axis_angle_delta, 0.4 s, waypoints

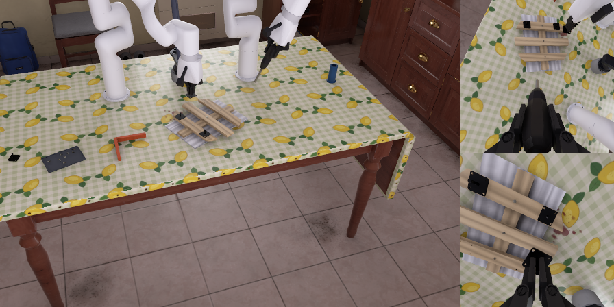R 325 -30 904, 0 -1 -100, -65 -76 1, 5. L 400 299 1079, -8 -38 -92, -92 -33 22, 31. Camera 1942 -414 1961, -72 25 -65, 31 95 3

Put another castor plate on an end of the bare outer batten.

right position: -3.3 8.2 -3.4; rotation: 0.09 0.04 1.00 5.0; gripper: 0.0
left position: 0.0 0.0 0.1; rotation: -0.48 -0.76 -0.44 0.1; gripper: 0.0
